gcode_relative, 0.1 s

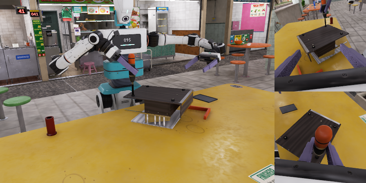R 525 -107 273, 32 66 -68, 90 -43 0, 34. L 487 301 239, 20 -91 -36, -98 -21 0, 128. Base. Camera 1559 -531 500, -88 37 -29, 39 92 -4

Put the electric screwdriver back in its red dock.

T1 G91 G1 X-1.2 Y-0.2 Z1.6 A-0.1 B0.2 C0.5 S0.0
